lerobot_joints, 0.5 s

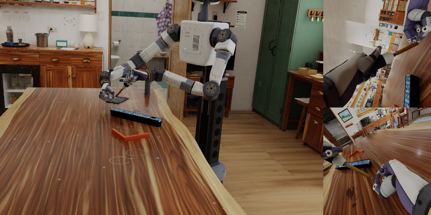R joints 38 33 -44 61 115 -49 -14, 622 -148 54, -22 82 -53, 97 26 0, 0, tips 18 41 106, 20 53 107, 7 45 62, -10 43 56, -22 42 51. L joints 29 13 -53 99 -36 -49 24, 634 -10 167, 82 21 -54, -53 64 -55, 0, tips 67 -95 78, 21 -32 80, 6 -26 65, -11 -25 57, -27 -27 51. Torso joints 702. Base. Camera 1687 1488 574, -64 -72 -28, -76 65 5
{"right_j1.pos": 37.6, "right_j2.pos": 33.4, "right_j3.pos": -43.5, "right_j4.pos": 60.9, "right_j5.pos": 115.0, "right_j6.pos": -48.8, "right_j7.pos": -13.6, "right_grip.pos": 0, "right_thumb_x.pos": 18.0, "right_thumb_y.pos": 41.0, "right_thumb_z.pos": 105.5, "right_index_x.pos": 19.5, "right_index_y.pos": 52.5, "right_index_z.pos": 107.0, "right_middle_x.pos": 6.9, "right_middle_y.pos": 45.0, "right_middle_z.pos": 62.3, "right_ring_x.pos": -9.9, "right_ring_y.pos": 42.6, "right_ring_z.pos": 56.3, "right_little_x.pos": -22.0, "right_little_y.pos": 42.0, "right_little_z.pos": 51.1, "left_j1.pos": 29.2, "left_j2.pos": 12.8, "left_j3.pos": -53.4, "left_j4.pos": 99.0, "left_j5.pos": -35.9, "left_j6.pos": -48.5, "left_j7.pos": 23.9, "left_grip.pos": 0, "left_thumb_x.pos": 66.7, "left_thumb_y.pos": -95.3, "left_thumb_z.pos": 78.1, "left_index_x.pos": 21.0, "left_index_y.pos": -31.5, "left_index_z.pos": 80.1, "left_middle_x.pos": 5.6, "left_middle_y.pos": -26.4, "left_middle_z.pos": 64.8, "left_ring_x.pos": -11.4, "left_ring_y.pos": -24.8, "left_ring_z.pos": 57.0, "left_little_x.pos": -27.2, "left_little_y.pos": -27.2, "left_little_z.pos": 51.4, "t1.pos": 702.1, "forward.pos": 0.0, "left.pos": 0.0, "turn_left.pos": 0.0}

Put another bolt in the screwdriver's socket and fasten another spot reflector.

{"right_j1.pos": 37.5, "right_j2.pos": 32.5, "right_j3.pos": -43.2, "right_j4.pos": 59.1, "right_j5.pos": 115.2, "right_j6.pos": -49.2, "right_j7.pos": -15.2, "right_grip.pos": 0, "right_thumb_x.pos": 19.0, "right_thumb_y.pos": 47.0, "right_thumb_z.pos": 102.5, "right_index_x.pos": 19.5, "right_index_y.pos": 48.5, "right_index_z.pos": 104.6, "right_middle_x.pos": 6.9, "right_middle_y.pos": 45.0, "right_middle_z.pos": 62.2, "right_ring_x.pos": -10.0, "right_ring_y.pos": 42.9, "right_ring_z.pos": 56.5, "right_little_x.pos": -21.7, "right_little_y.pos": 42.1, "right_little_z.pos": 51.1, "left_j1.pos": 28.8, "left_j2.pos": 11.3, "left_j3.pos": -53.6, "left_j4.pos": 97.0, "left_j5.pos": -37.5, "left_j6.pos": -47.7, "left_j7.pos": 24.9, "left_grip.pos": 0, "left_thumb_x.pos": 64.5, "left_thumb_y.pos": -95.2, "left_thumb_z.pos": 80.0, "left_index_x.pos": 21.6, "left_index_y.pos": -31.2, "left_index_z.pos": 75.6, "left_middle_x.pos": 5.2, "left_middle_y.pos": -30.1, "left_middle_z.pos": 60.9, "left_ring_x.pos": -11.7, "left_ring_y.pos": -28.1, "left_ring_z.pos": 52.5, "left_little_x.pos": -26.1, "left_little_y.pos": -27.4, "left_little_z.pos": 50.9, "t1.pos": 702.2, "forward.pos": 0.0, "left.pos": -0.1, "turn_left.pos": 0.0}
